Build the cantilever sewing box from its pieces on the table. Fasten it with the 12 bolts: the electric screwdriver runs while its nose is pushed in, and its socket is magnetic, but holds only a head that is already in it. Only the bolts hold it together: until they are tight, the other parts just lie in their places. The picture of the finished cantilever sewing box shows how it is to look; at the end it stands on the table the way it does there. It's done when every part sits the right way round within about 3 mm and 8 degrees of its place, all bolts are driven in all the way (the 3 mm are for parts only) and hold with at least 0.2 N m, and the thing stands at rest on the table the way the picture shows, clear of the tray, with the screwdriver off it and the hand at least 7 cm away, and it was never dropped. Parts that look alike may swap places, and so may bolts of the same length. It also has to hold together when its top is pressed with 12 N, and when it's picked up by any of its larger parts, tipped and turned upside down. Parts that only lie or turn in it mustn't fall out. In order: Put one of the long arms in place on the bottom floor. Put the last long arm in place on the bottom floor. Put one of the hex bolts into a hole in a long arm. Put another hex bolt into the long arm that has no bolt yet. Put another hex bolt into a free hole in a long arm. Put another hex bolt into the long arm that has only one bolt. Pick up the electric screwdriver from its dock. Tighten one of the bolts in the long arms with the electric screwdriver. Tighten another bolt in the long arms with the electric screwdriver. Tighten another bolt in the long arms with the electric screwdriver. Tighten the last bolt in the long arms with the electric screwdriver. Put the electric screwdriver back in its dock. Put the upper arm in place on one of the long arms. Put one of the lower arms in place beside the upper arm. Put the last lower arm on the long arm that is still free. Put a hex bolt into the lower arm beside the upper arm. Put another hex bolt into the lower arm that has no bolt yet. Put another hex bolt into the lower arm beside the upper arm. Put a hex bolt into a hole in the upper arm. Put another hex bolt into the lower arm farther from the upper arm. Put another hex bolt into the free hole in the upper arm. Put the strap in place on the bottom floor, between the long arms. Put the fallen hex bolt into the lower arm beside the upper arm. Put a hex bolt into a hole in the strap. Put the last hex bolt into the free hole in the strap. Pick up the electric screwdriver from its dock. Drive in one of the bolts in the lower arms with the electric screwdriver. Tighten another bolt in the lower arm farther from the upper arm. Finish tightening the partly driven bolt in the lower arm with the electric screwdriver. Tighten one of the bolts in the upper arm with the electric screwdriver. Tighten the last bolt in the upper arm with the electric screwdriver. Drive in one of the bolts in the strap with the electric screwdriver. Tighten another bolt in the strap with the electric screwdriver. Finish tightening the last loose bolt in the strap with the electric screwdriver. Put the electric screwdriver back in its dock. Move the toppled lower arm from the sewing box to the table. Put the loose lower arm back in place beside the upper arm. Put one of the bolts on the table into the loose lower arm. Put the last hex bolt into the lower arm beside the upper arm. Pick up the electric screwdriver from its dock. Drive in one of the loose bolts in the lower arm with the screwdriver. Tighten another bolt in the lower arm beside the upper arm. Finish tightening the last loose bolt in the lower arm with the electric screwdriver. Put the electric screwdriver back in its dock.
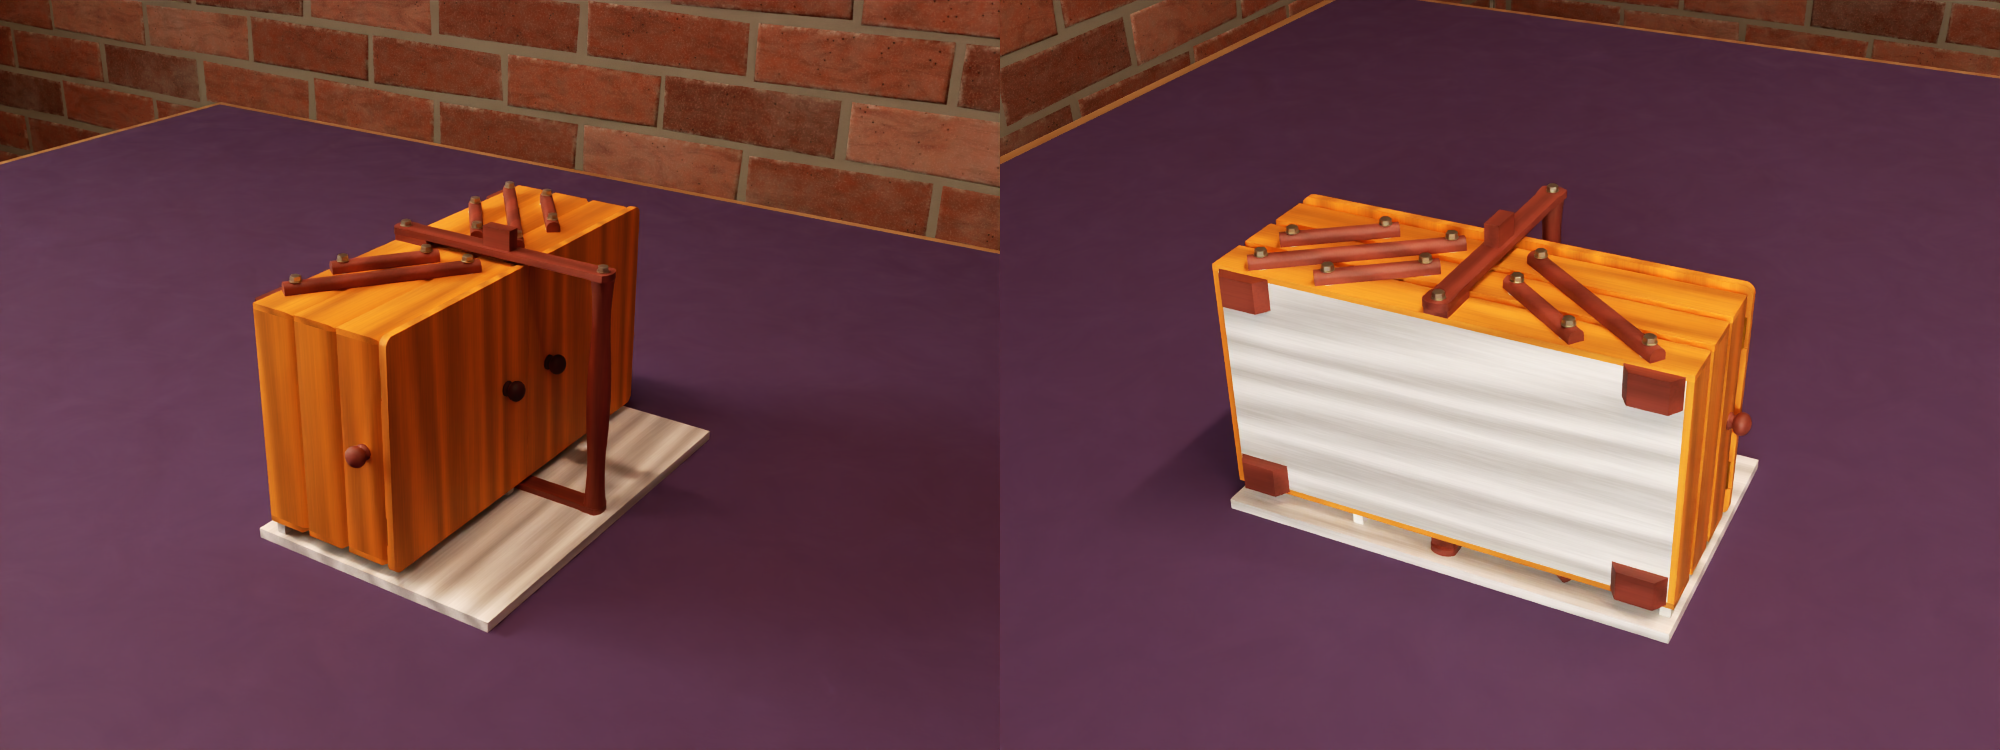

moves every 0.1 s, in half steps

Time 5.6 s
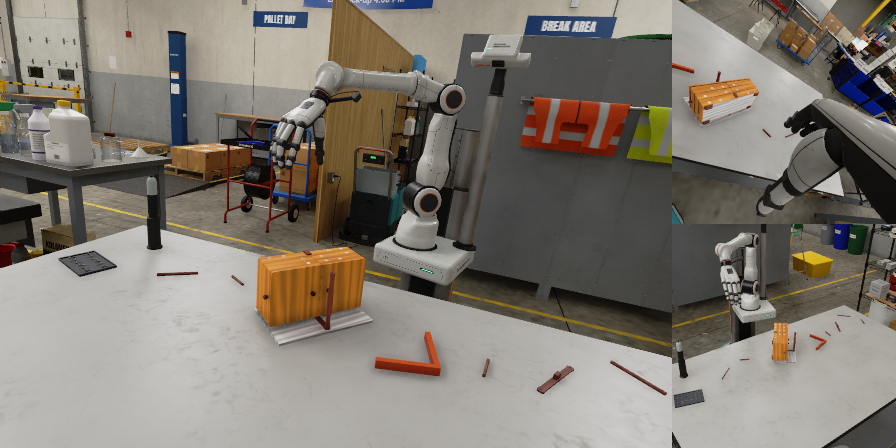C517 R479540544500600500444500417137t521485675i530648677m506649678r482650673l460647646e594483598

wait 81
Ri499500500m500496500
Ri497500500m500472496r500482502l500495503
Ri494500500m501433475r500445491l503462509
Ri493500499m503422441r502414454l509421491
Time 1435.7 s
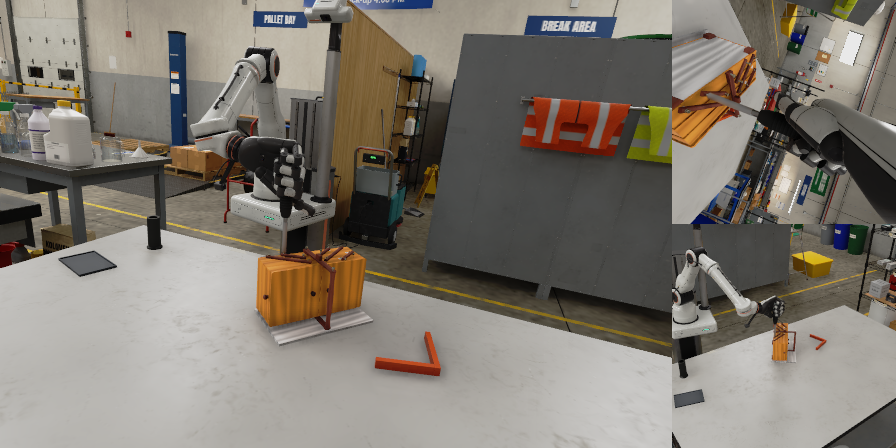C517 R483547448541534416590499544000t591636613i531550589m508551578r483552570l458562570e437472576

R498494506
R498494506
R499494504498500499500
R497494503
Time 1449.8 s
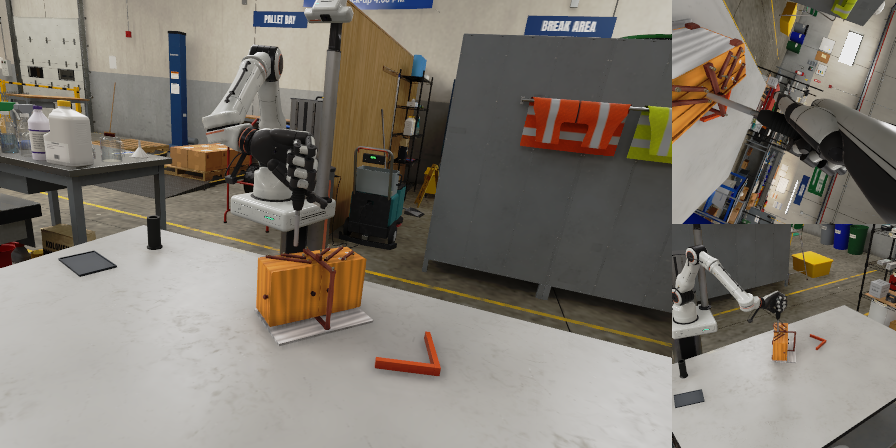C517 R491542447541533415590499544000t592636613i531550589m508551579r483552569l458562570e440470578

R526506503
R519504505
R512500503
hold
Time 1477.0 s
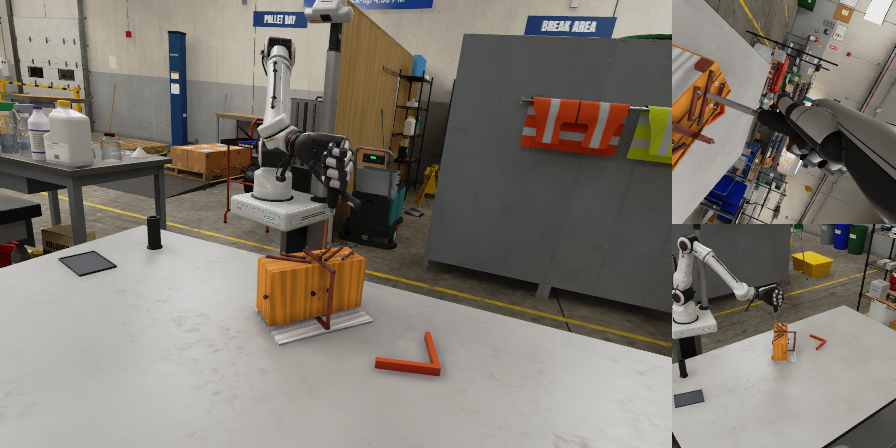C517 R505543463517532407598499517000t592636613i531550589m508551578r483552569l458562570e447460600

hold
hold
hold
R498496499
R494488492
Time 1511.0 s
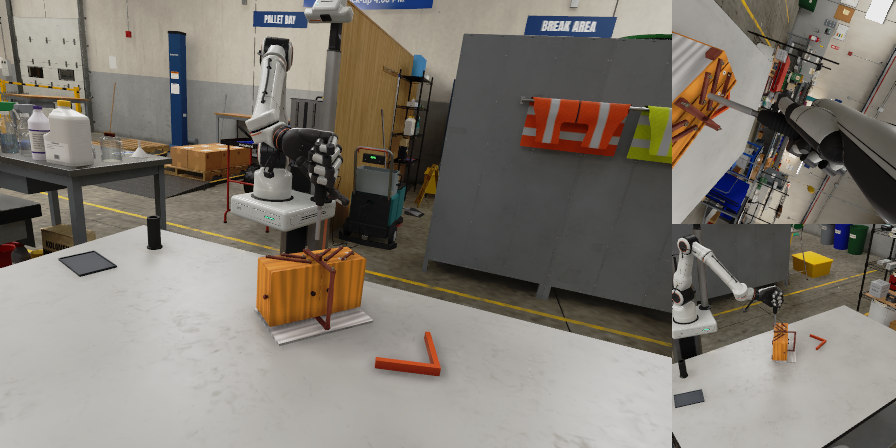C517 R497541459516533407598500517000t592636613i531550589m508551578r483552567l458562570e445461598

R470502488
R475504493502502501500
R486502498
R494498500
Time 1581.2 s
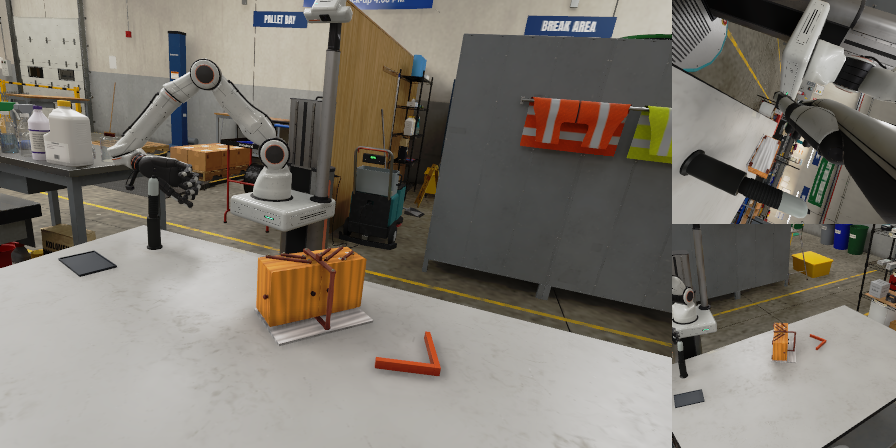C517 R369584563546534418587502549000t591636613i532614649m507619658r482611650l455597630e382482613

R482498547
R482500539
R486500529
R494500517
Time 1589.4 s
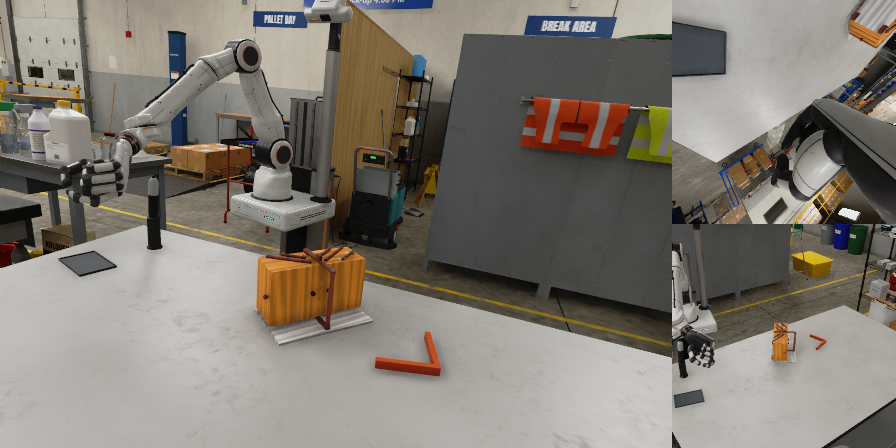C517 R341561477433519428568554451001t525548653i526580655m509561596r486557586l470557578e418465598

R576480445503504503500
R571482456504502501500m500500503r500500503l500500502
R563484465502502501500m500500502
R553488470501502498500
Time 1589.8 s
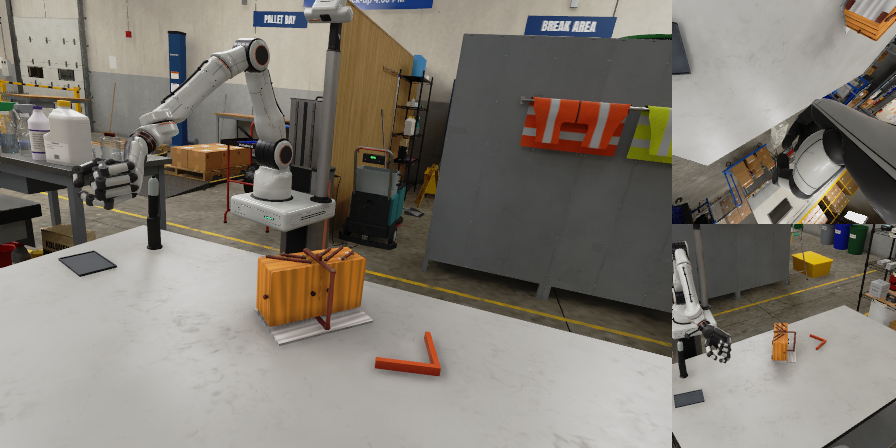C517 R354558467431519430566556450002t524550655i526584657m509561605r486557593l470556584e425464596

R545488479501502498500
R539492485
R524496494
R508498500
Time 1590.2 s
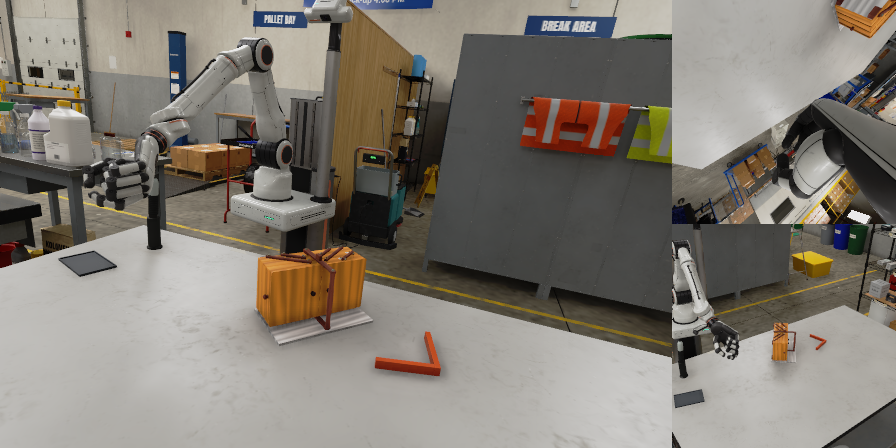C517 R364556462430520432565556449002t524550655i526584657m509561605r486557594l469556584e428463596

hold
hold
R499498502
hold
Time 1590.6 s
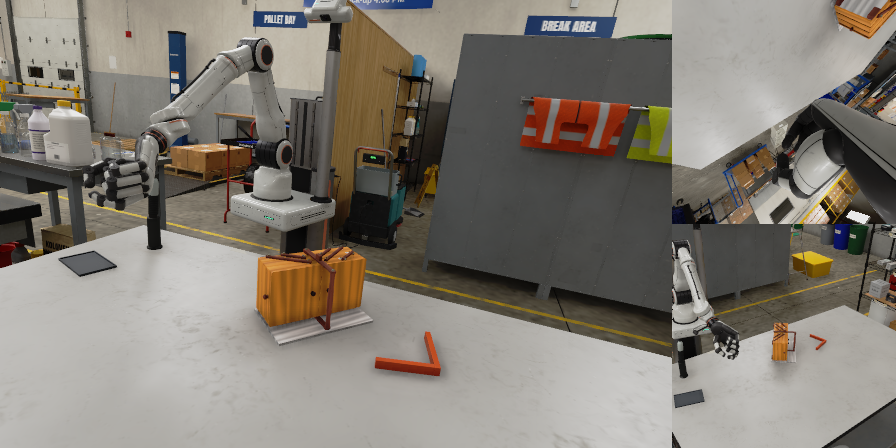C517 R364556462430520432566556449002t524550655i526584657m509561605r486557594l469556584e428463596

R504498499
R512496495501502498500
R526494486501504496500
R540492479501506496500
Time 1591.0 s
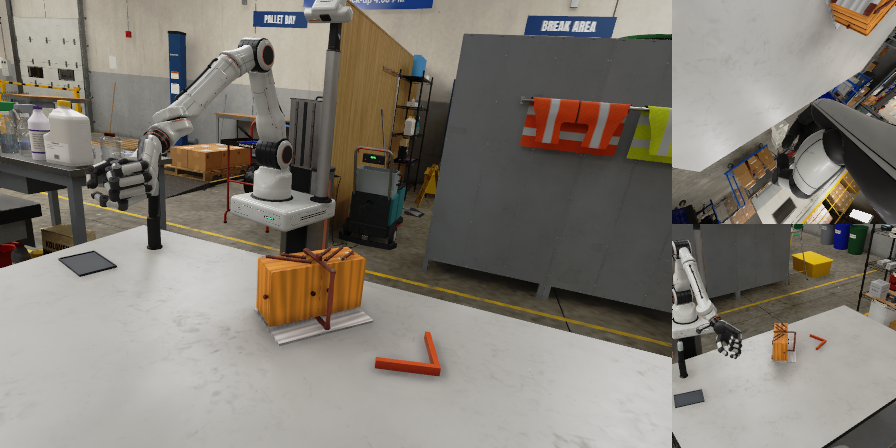C517 R368556459429522433566555448002t524550655i526584657m509561605r486557594l469556584e429463595

R556492473502506494500
R572492471503506490500
R586496471503506488500
R600498474505506487500
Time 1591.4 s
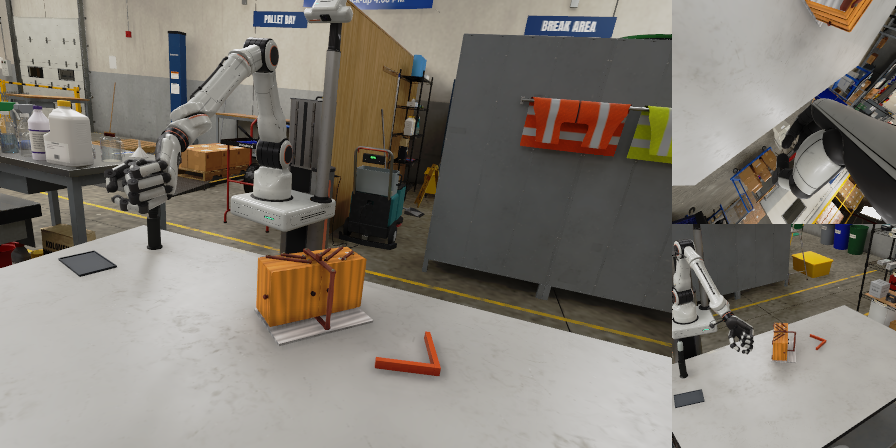C517 R384555453427529438567552446002t524550655i526584657m509561605r486557594l469556584e433463594

R611502479508506486500
R619506487508504484500
R621510494510502484500
R620510500510500484500
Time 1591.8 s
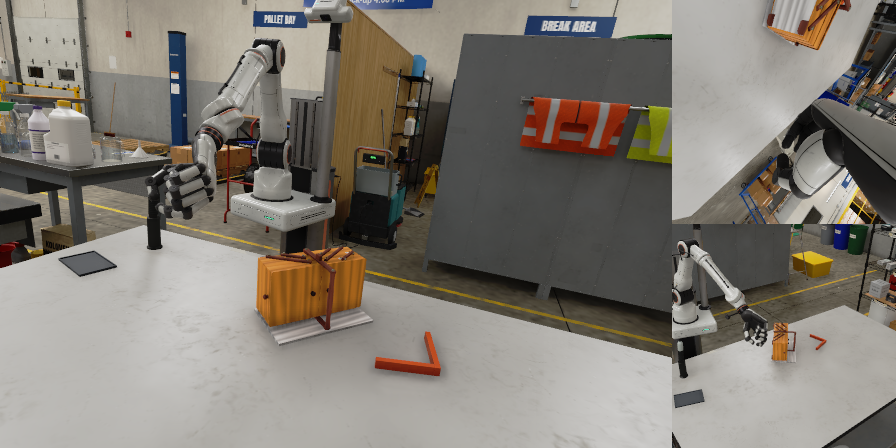C517 R410557450429541443570548447002t524550655i526584657m509561605r486557594l469556584e439463592

R614512507512498485500
R600512511512498485500
R583510513510498486500
R559506511506498491500
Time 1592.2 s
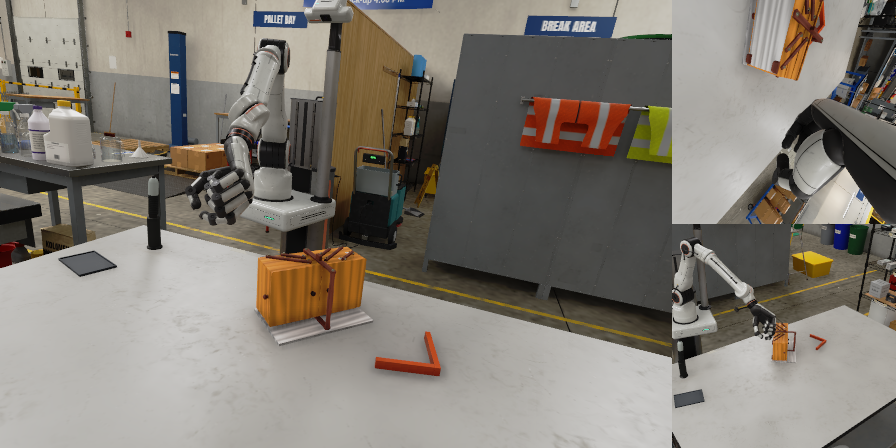C517 R431560452434552446575545452002t524550655i526584657m509561605r486557594l469556584e444463592

R533502507503498495500
R512500503501498496500
hold
hold
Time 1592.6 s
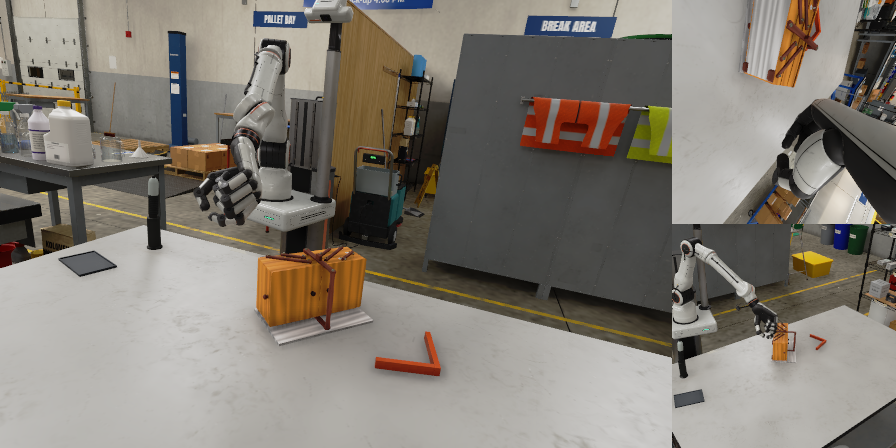C517 R434561452435554446576544453002t524550655i526584657m509561605r486557594l469556584e445463592

R499498504
hold
hold
R511498505501500496500
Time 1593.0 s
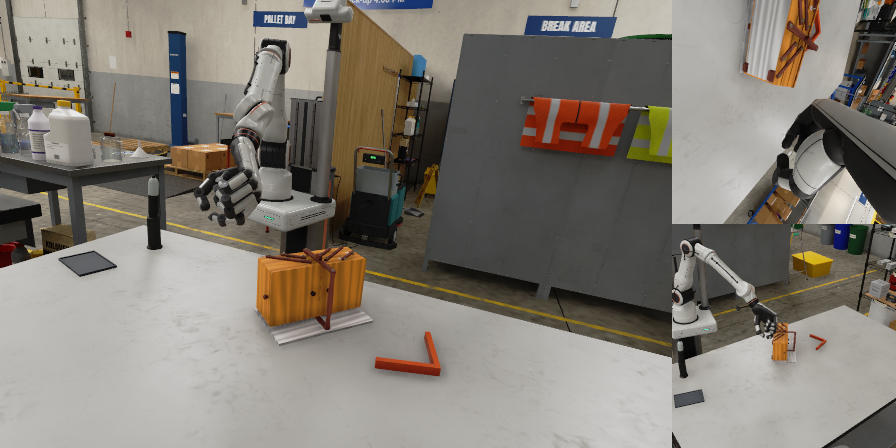C517 R434561452436554446576544453002t524550655i526584657m509561605r486557594l469556584e445463592

R529502509504502493500
R545506512506502491500
R557510513509502488500
R567512513512502485500
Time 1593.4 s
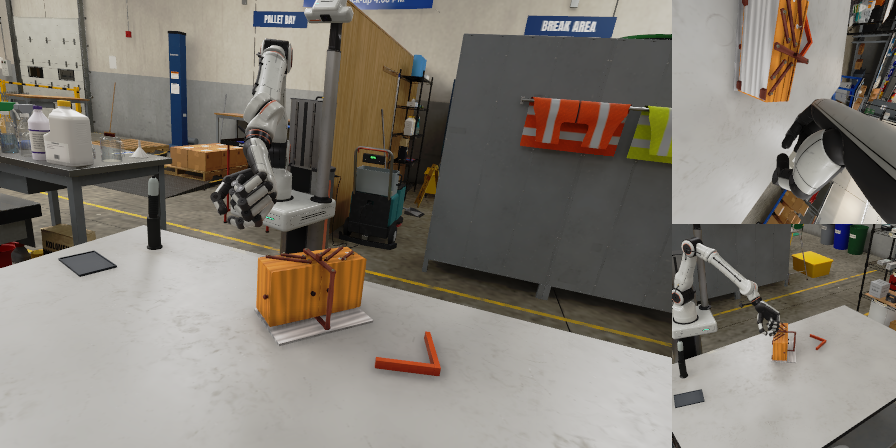C517 R445563455439562450579540454002t524550655i526584657m509561605r486557594l469556584e446463592

R575514515513502483500
R583516515516502479500
R589516517516502477500
R593518518519504476500
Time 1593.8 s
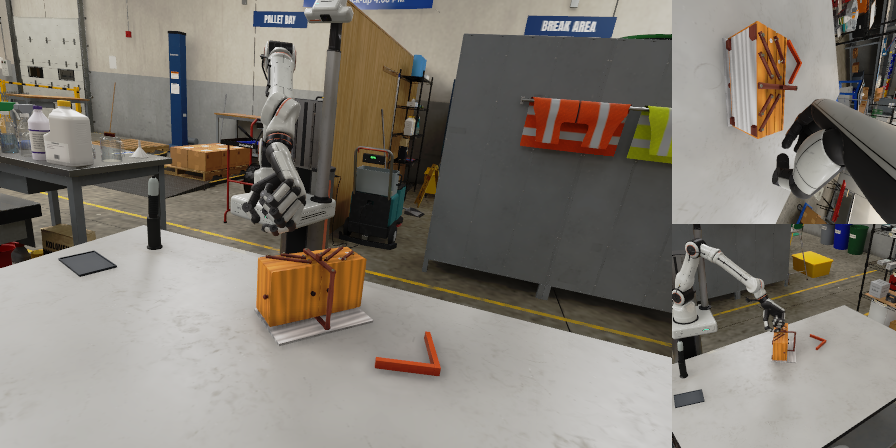C517 R465568458449576460584534457002t524550655i526584657m509561605r486557594l469556584e449465588

R592518522519504474500
R591518524520502472500
R588516521520502470500
R591516517523504469500
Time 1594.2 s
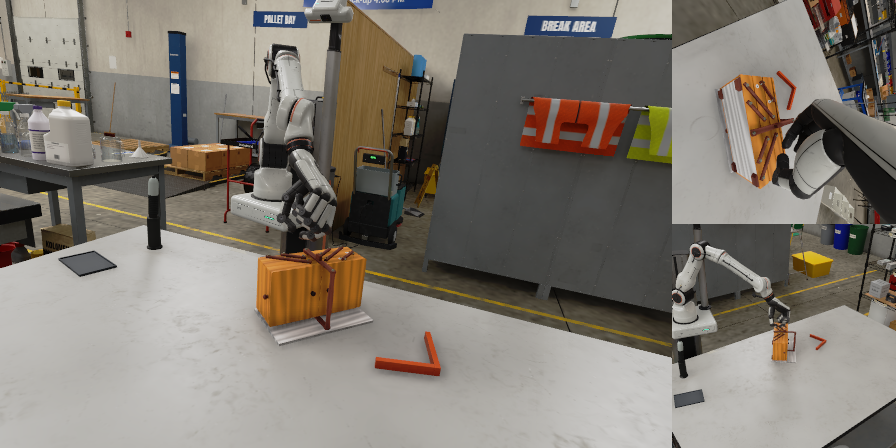C517 R486573463464590474588523459002t524550655i526584657m509561605r486557594l469556584e453468583

R591514515523504469500
R586512512521504468500
R576510509521504468500
R564510506521504468500
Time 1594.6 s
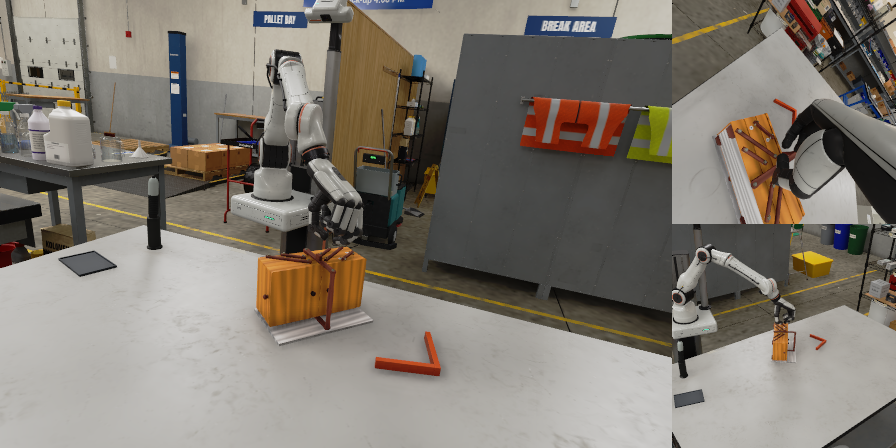C517 R505576466485598490591510459002t524550655i526584657m509561605r486557594l469556584e456473576

R555512504518506470500
R535516501512504476500
R519520499508504484500
R506516500505502489500
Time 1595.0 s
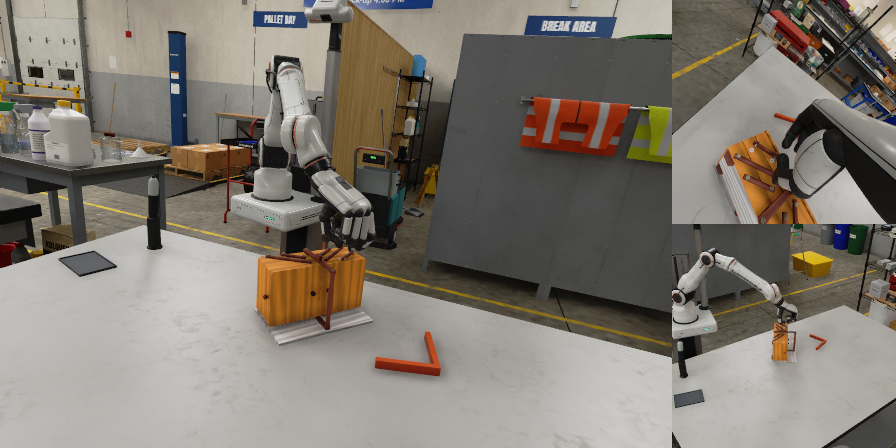C517 R513580466499600500590501457002t524550655i526584657m509561605r486557594l469556584e457477570

hold
hold
hold
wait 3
R499498502
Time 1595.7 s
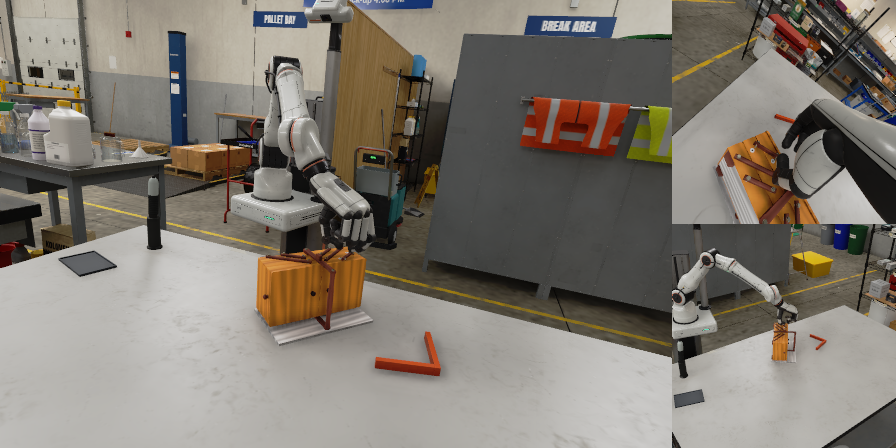C517 R513580466500600500590500457002t524550655i526584657m509561605r486557594l469556584e457478569

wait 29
R501498504
R508500518
R513506530
R514514533
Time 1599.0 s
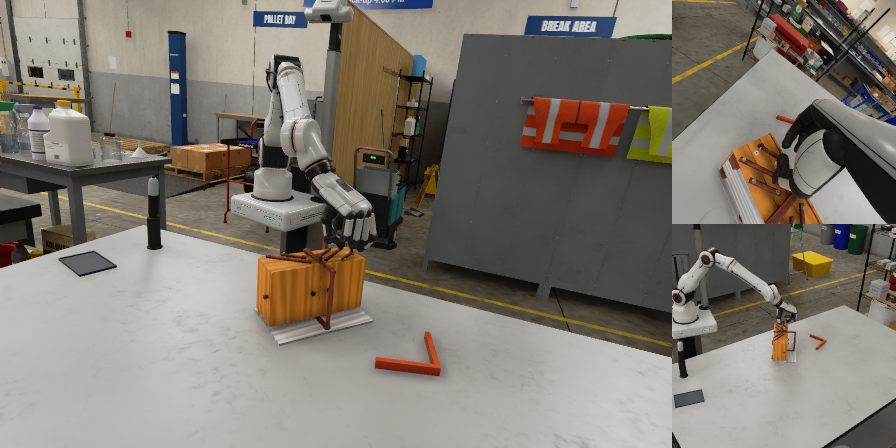C517 R515581470500600500590500457002t524550655i526584657m509561605r486557594l469556584e457476571

R510518523
R505516514
R500512506500502500500
R499510504
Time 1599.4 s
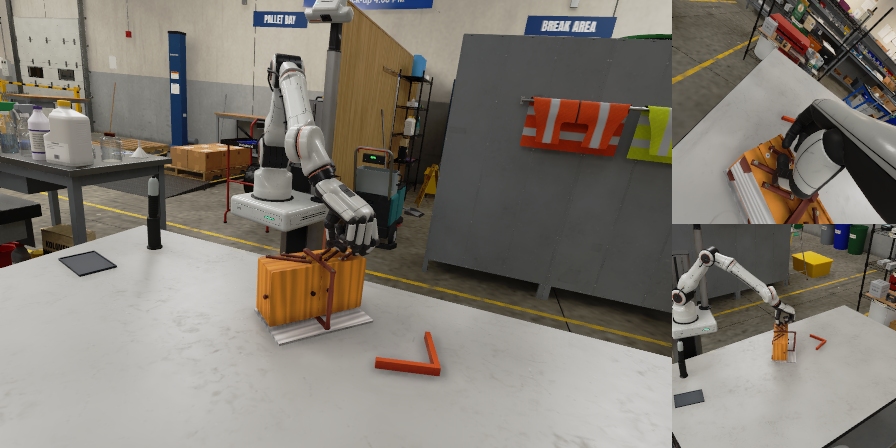C517 R516585473500600500590500457002t524550655i526584657m509561605r486557594l469556584e458476572

R499508504
hold
hold
hold
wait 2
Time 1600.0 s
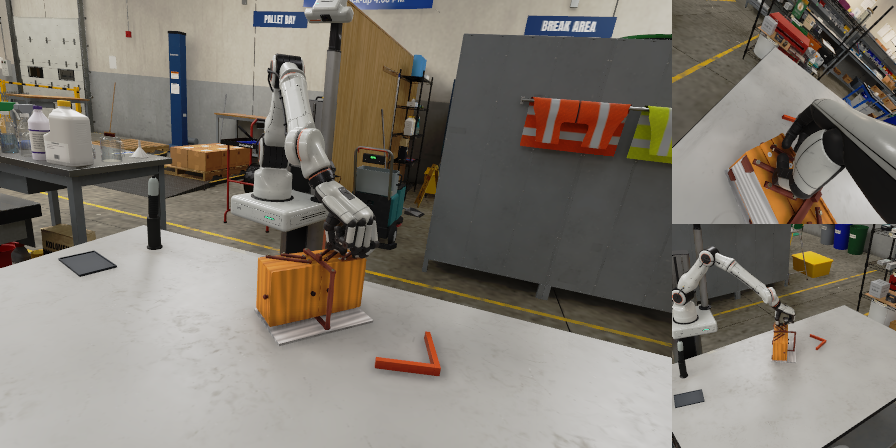C517 R516586473500600500590500456002t524550655i526584657m509561605r486557594l469556584e458476572

Rt500503500i500497500
Rt500505500i500494500
hold
Rt501504499i501494499
R499498502t500504499i501494499
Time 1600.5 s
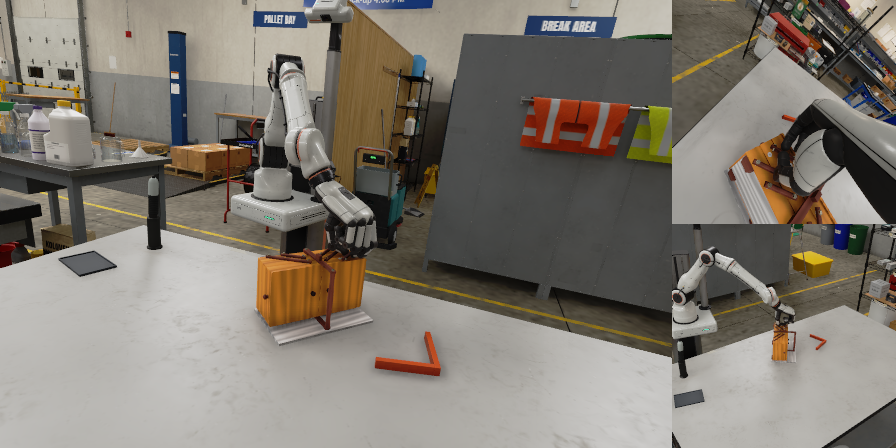C517 R516586473500600500590500456000t524555655i526579657m509561605r486557594l469556584e458476572

Rt500503500
Rt500499500i500499499
R499494502t500500499i500498498m500501497r500501497l501500498
R499492502m500500496r500500496l501500496
